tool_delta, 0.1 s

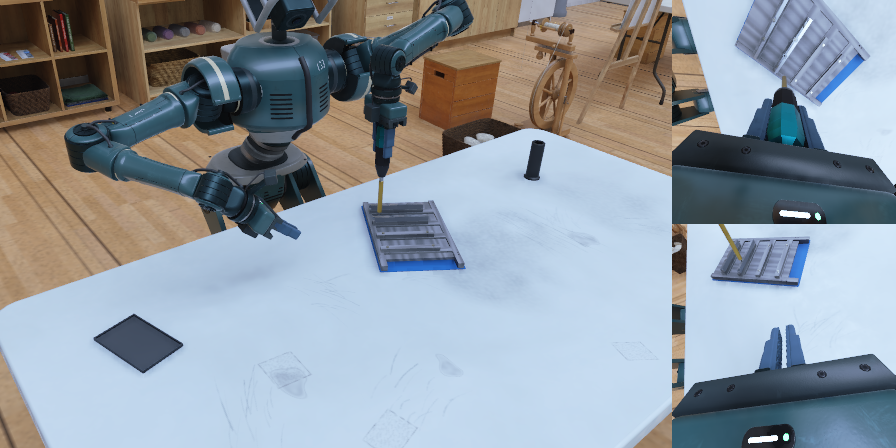R -75 681 1133, 69 62 36, 47 -2 -88, 8. L 124 583 1352, 0 100 -1, 48 -1 -88, 33. Base. Camera 1575, 1 50 86, 100 -3 0

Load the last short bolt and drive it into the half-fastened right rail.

R494507488500495500501 L536491506501500500467 B500500500
